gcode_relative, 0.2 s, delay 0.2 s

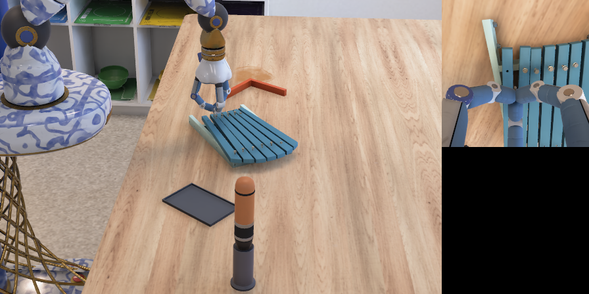R 478 139 69, 0 0 -100, 100 -9 0, 0, tips 0 -7 133, 7 4 133, -7 4 132. Base. Camera 632 -1567 903, -7 87 -48, 100 8 0

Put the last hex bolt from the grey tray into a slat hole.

G91 G1 X-1.7 Y0.0 Z-2.6
M100 (middle) 0.2 -1.2 -0.4
